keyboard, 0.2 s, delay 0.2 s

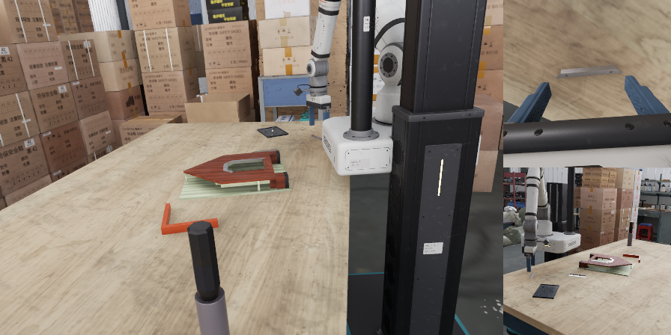R 241 371 1448, 0 100 -1, -37 0 93, 96. Base. Camera 427, -3 34 94, 100 8 0

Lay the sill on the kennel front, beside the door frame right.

> a6 f11 s1
